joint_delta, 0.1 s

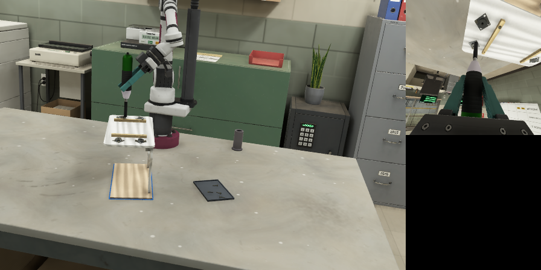R joints -21 -7 126 -72 75 86, 322 -58 308, 36 -62 -70, 87 50 0, 36. Camera 1778 473 669, -94 -15 -32, -19 98 9

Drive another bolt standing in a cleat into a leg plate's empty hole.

R500503503501496506465
